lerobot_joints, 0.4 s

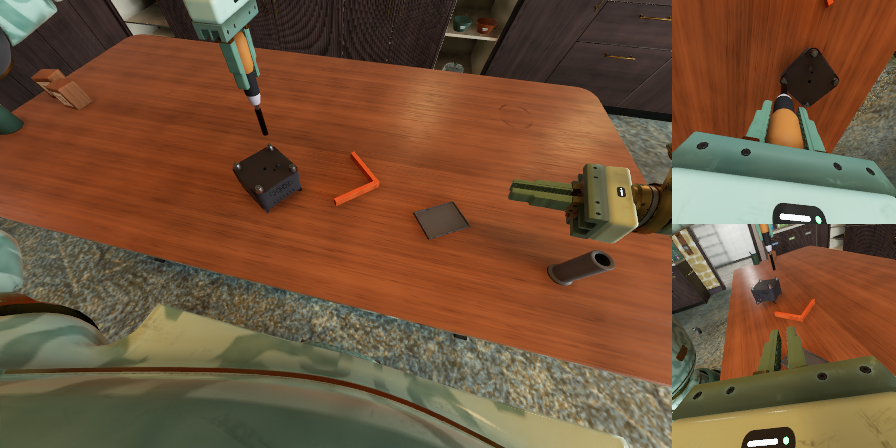R joints 45 74 -42 109 -48 56 -96, 484 -225 182, 22 94 -27, 97 -23 1, 10. L joints 115 45 -86 83 144 -129 -5, 575 284 256, 0 -1 -100, -100 0 0, 34. Torso joints 225. Base. Head 14 60. Camera 182 16 481, 48 12 -87, 24 -97 0
{"right_j1.pos": 45.2, "right_j2.pos": 74.4, "right_j3.pos": -42.0, "right_j4.pos": 109.5, "right_j5.pos": -48.1, "right_j6.pos": 56.2, "right_j7.pos": -96.3, "right_grip.pos": 9, "left_j1.pos": 115.5, "left_j2.pos": 44.7, "left_j3.pos": -86.4, "left_j4.pos": 82.8, "left_j5.pos": 143.7, "left_j6.pos": -128.9, "left_j7.pos": -4.6, "left_grip.pos": 31, "t1.pos": 224.7, "forward.pos": 0.0, "left.pos": 0.0, "turn_left.pos": 0.0, "pan.pos": 14.0, "tilt.pos": 60.3}

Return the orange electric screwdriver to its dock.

{"right_j1.pos": 42.4, "right_j2.pos": 79.6, "right_j3.pos": -38.3, "right_j4.pos": 98.0, "right_j5.pos": -44.0, "right_j6.pos": 72.6, "right_j7.pos": -110.6, "right_grip.pos": 9, "left_j1.pos": 115.6, "left_j2.pos": 44.6, "left_j3.pos": -86.4, "left_j4.pos": 82.8, "left_j5.pos": 143.8, "left_j6.pos": -129.0, "left_j7.pos": -4.5, "left_grip.pos": 0, "t1.pos": 224.8, "forward.pos": 0.0, "left.pos": 0.0, "turn_left.pos": 0.0, "pan.pos": 14.0, "tilt.pos": 60.3}
